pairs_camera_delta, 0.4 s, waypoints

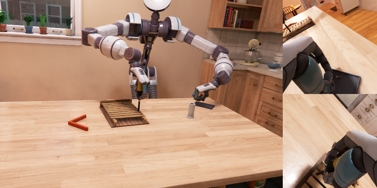R -9 8 1361, -18 92 34, 57 38 -73, 21, tips 22 39 152, 34 79 154, 9 81 154. L 432 55 1698, -21 88 42, 96 11 25, 0, tips 24 -50 133, 28 -65 136, 9 -55 87. Base. Camera 539, 8 -95 -29

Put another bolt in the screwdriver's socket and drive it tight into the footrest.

R: position x=+1 y=-2 z=+0 rotation rx=-0.1 ry=+0.1 rz=-0.2 grip=-15 thumb thumb_x=+2 thumb_y=+23 thumb_z=-8 index index_x=-2 index_y=-7 index_z=-2 middle middle_x=-1 middle_y=-13 middle_z=-6 | L: position x=-1 y=+4 z=+7 rotation rx=-0.1 ry=+0.2 rz=+0.1 thumb thumb_x=+0 thumb_y=+4 thumb_z=+0 index index_x=-1 index_y=-6 index_z=+0 middle middle_x=+0 middle_y=+0 middle_z=+3
